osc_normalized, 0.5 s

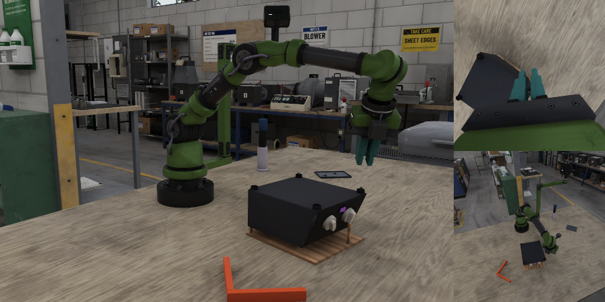R 498 85 181, -25 28 -93, 82 57 -5, 12. Camera 821 -805 378, -62 76 -20, 77 64 0

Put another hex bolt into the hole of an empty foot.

[-0.264, 0.608, 0.169, -0.181, -0.010, 0.162, 0.74]
